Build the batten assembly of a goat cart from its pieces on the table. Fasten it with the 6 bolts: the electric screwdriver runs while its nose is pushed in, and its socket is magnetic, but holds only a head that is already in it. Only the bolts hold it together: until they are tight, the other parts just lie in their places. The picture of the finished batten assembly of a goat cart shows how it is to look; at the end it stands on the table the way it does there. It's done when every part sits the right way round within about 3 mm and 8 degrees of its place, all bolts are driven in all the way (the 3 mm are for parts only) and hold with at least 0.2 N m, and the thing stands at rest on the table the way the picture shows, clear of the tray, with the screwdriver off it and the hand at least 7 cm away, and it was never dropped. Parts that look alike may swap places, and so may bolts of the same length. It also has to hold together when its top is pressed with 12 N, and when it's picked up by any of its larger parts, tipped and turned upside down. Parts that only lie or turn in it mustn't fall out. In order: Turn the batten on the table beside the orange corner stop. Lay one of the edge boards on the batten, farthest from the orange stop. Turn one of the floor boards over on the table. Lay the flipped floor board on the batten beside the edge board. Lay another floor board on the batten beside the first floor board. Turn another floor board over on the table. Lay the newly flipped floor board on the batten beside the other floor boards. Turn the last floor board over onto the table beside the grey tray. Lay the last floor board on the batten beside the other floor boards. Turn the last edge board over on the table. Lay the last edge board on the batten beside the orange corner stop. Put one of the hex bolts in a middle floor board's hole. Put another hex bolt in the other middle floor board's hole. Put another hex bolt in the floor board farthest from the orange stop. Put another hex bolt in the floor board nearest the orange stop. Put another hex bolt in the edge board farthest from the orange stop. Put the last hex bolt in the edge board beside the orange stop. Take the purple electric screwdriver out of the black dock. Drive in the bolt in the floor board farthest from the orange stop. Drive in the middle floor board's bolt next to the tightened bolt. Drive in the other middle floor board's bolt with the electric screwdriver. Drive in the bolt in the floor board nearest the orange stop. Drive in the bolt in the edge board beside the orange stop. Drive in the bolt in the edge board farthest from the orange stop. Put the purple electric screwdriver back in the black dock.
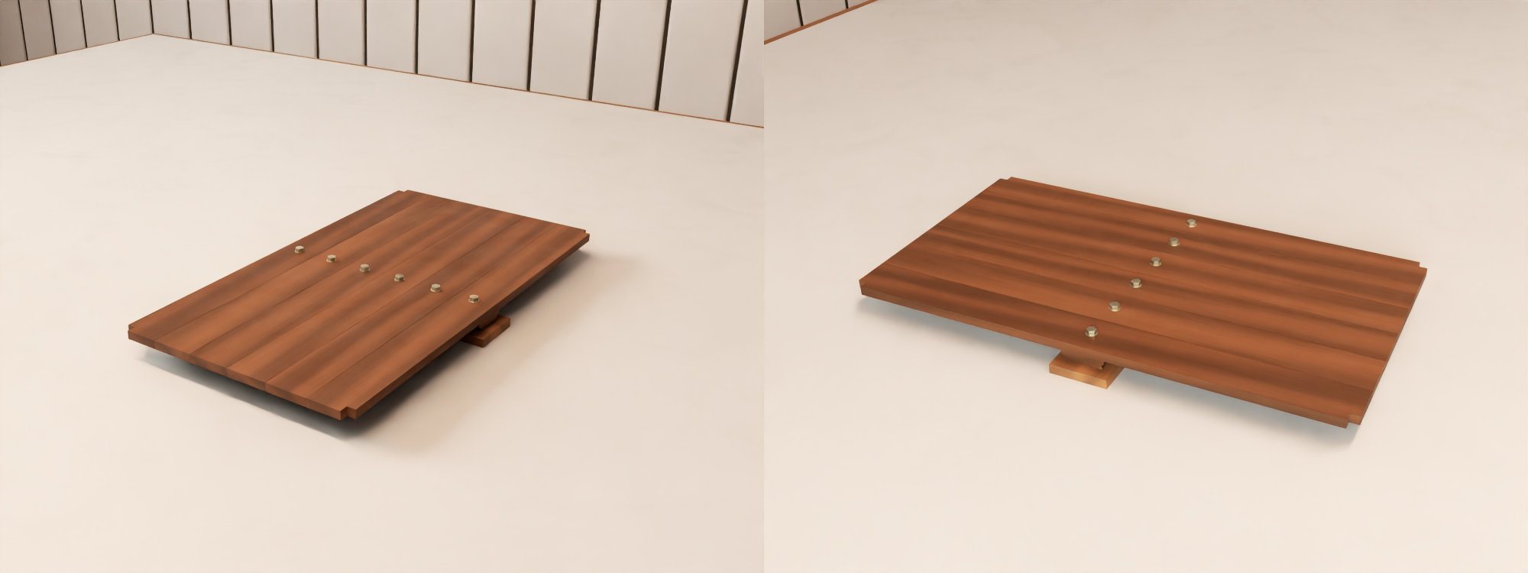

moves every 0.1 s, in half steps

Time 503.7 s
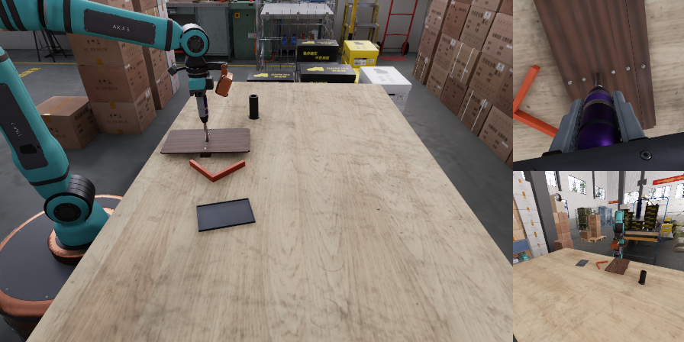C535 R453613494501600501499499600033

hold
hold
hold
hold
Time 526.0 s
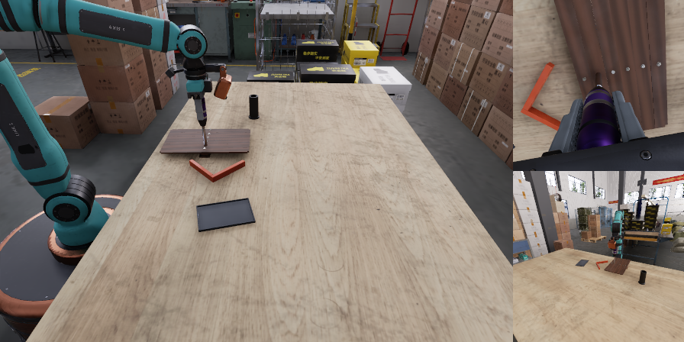C535 R452613488501600498500502600033

R498500520480500500500
R498500526474500500500
R498502530470500502500
R498504532470500502500
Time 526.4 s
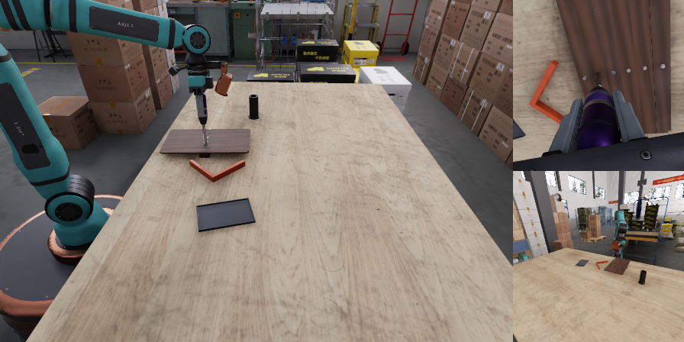C535 R452613492501598481500519598033

R498504532470500502500
R496506532472500502500
R498506528476500500500
R498506522480500500500
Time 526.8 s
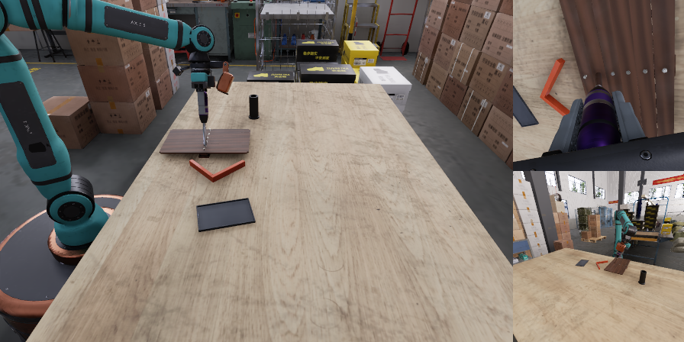C535 R452615497500593464500536593033

R498502518486500500500
R498498512492500500500
R498494508496500502500
R498488498500500500500
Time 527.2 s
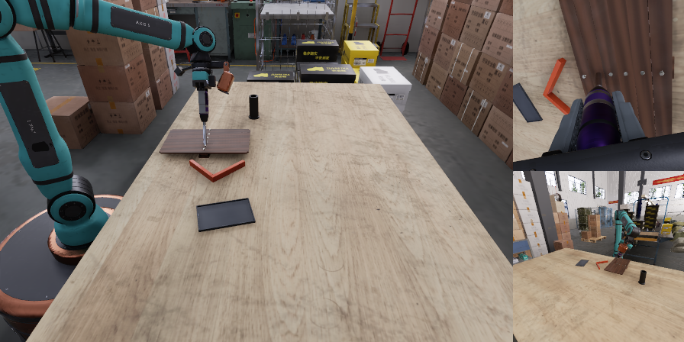C535 R452615500500590457499543590033

R498484490506500500500
R500476478516500498500
R502468464524500500500
R504468448534500500500
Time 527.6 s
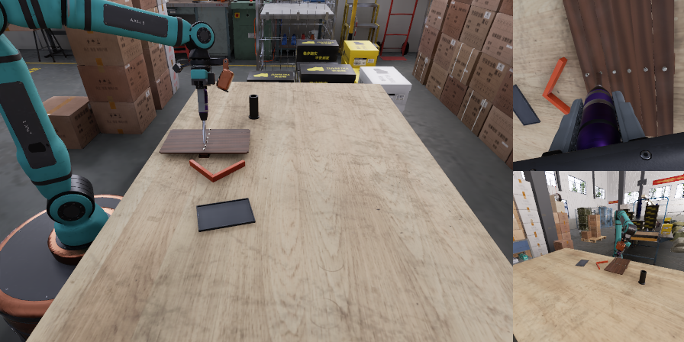C535 R453611496500594466499534594033

R504474436540500498500
R504484430544500498500
R504488432542500498500
R504492444534500498500
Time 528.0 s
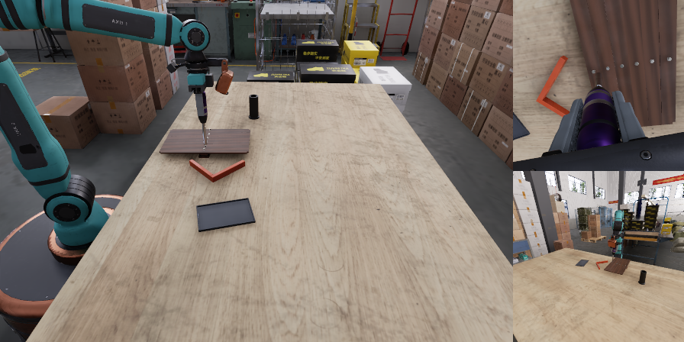C535 R454609484500600492500508600033

R504492460524500498500
R500494478514500500500
R500494490
R498496496502500500500
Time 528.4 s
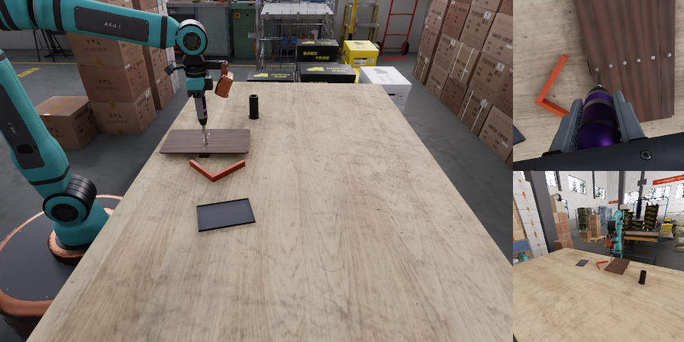C535 R454608480500600500500500600033

hold
R498496500
hold
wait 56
R496498498
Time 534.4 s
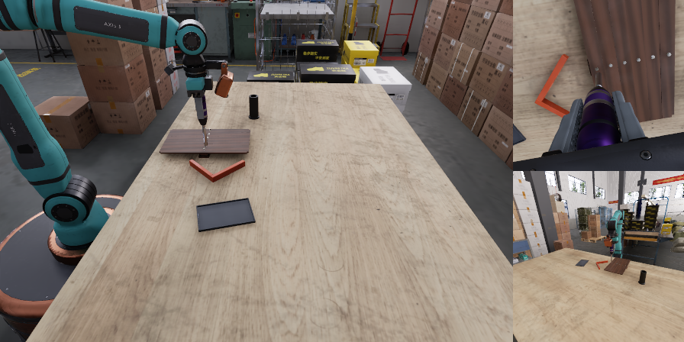C535 R454608480501600500500500600033

R492502498
R488504496
R488504498
R490504498
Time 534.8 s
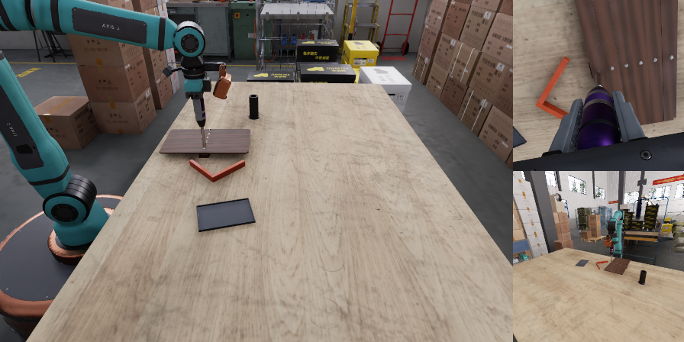C535 R453610479501600500500500600033

R494504500
R496504500
R498504500
R498506500
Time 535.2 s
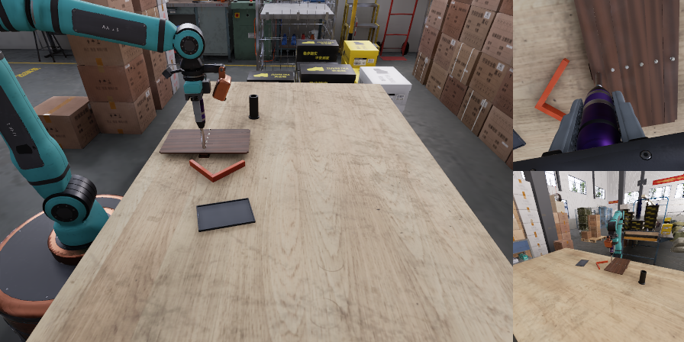C535 R452611480501600500500500600033

R498506500
R498496500
hold
hold
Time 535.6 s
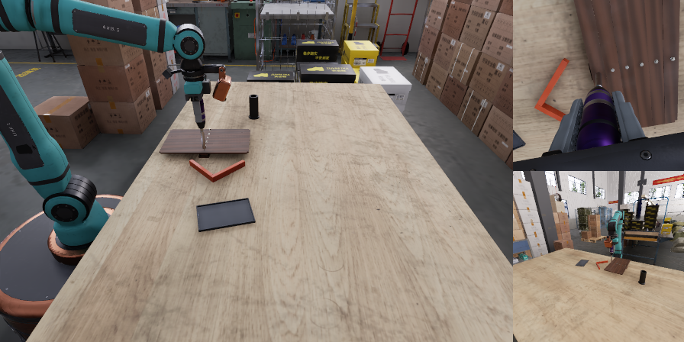C535 R452611480501600500500500600033

hold
hold
hold
hold
hold
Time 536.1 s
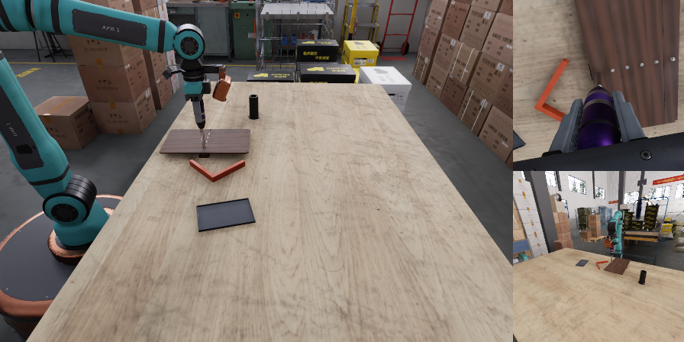C535 R452611480501600500500500600033

hold
hold
R496498500
hold
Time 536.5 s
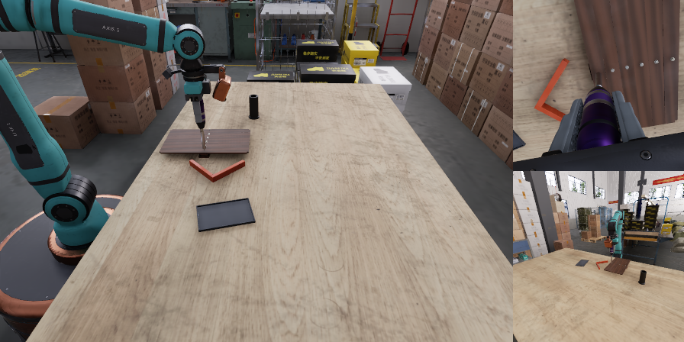C535 R452611480501600500500500600033

hold
hold
hold
hold
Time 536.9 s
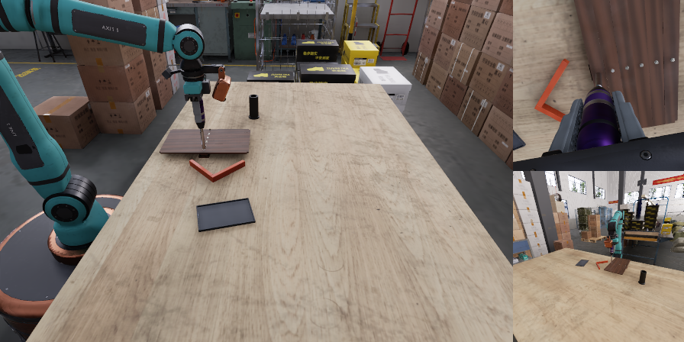C535 R452611480501600500500500600033

hold
hold
hold
R498500500
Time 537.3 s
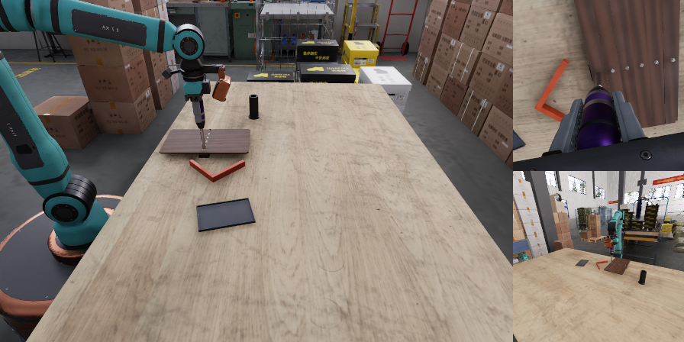C535 R452611480501600500500500600033

R498502500
R498504500
hold
hold
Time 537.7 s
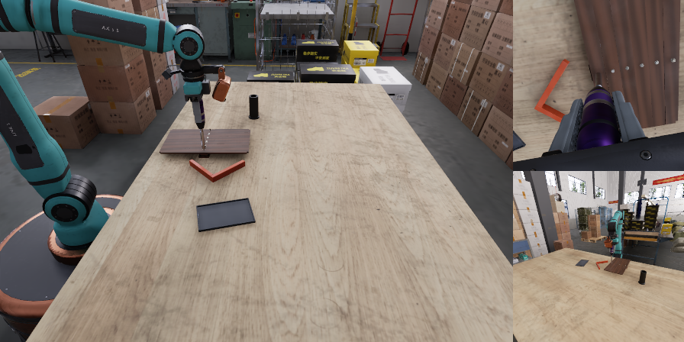C535 R452611480501600500500500600033

hold
R498502500
R498504500
hold
hold
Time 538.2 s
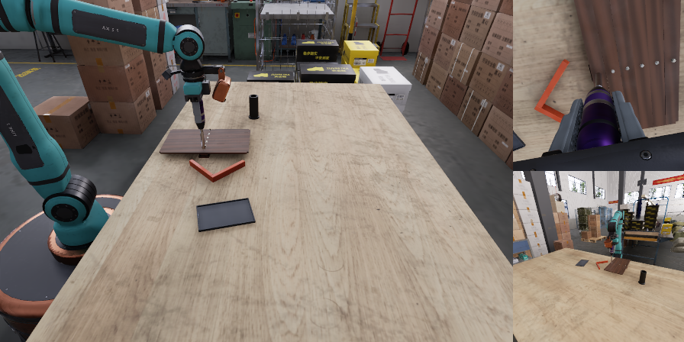C535 R452612480500600500500500600033

hold
hold
hold
hold
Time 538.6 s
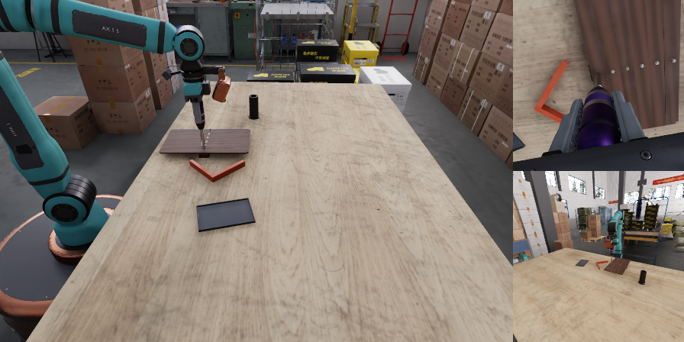C535 R452612480500600500500500600033

hold
hold
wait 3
R498504500
R498506500
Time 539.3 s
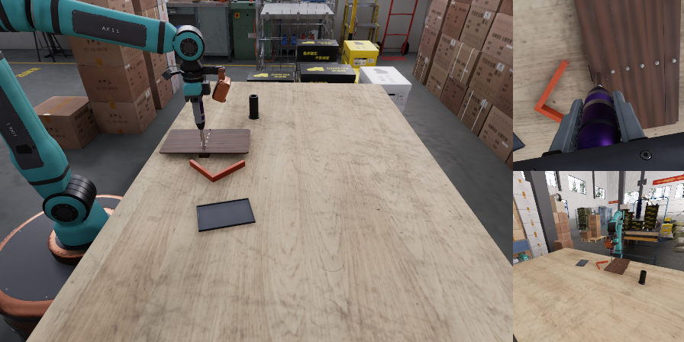C535 R452612480501600500500500600033

hold
hold
hold
hold
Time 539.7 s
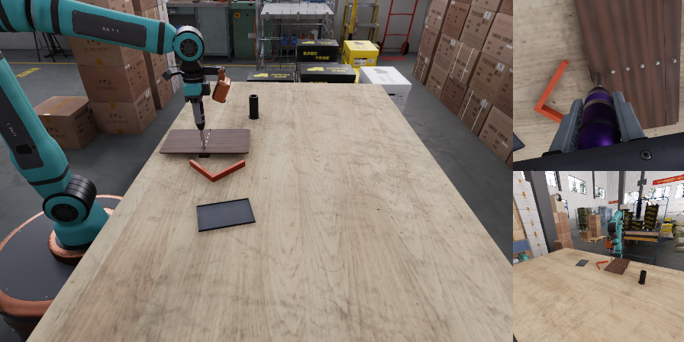C535 R452612480501600500500500600033

hold
hold
hold
hold
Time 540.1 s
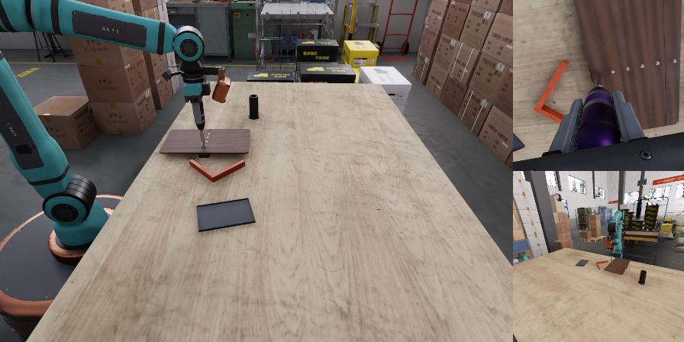C535 R452612480501600500500500600033

R500504500
hold
R500506500
hold
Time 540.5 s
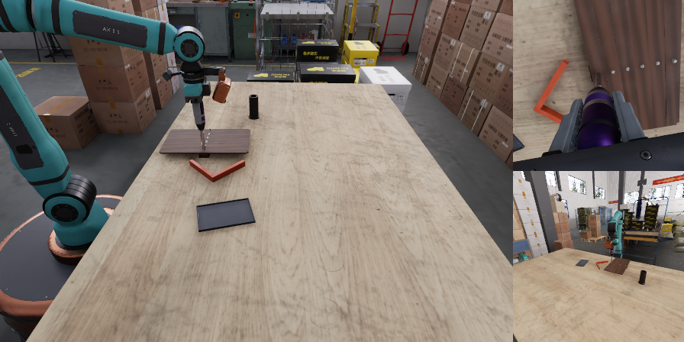C535 R452613480500600500500500600033

hold
hold
hold
hold
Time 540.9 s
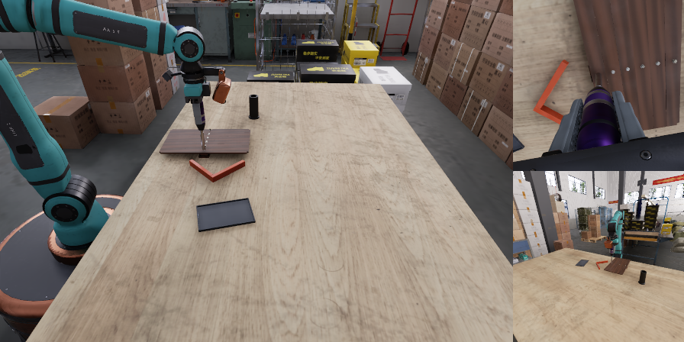C535 R452613480500600500500500600033

hold
hold
hold
R498506500
